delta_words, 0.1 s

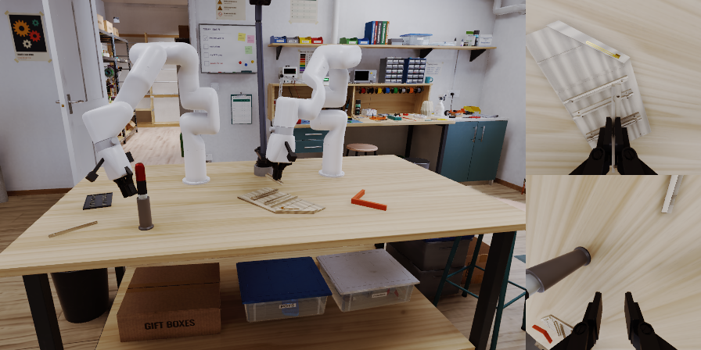R -460 384 1075, 36 93 -12, -72 36 59, 30. L 56 365 1203, -12 99 -9, -91 -14 -39, 3. Camera 1245, 0 30 96, 100 0 0

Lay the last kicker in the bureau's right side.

R left 44 down 8 near 32 tipaway 3 cw 2 tipleft 6 L left 5 down 8 away 4 tipnear 4 cw 15 tipright 8 close 3
